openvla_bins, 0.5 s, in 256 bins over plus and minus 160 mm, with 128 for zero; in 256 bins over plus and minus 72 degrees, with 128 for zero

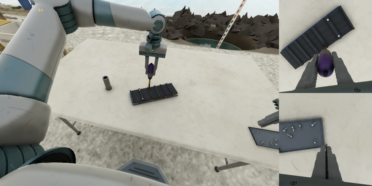R 605 149 524, -11 63 77, -90 -40 19, 2. L 65 -122 631, 0 63 78, -97 -17 14, 33. Base. Head 14 50. Camera 1337, 0 -64 -77

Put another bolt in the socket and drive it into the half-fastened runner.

56 83 159 125 132 168 0 128 128 128 128 128 128 0 128 128 128 128 128
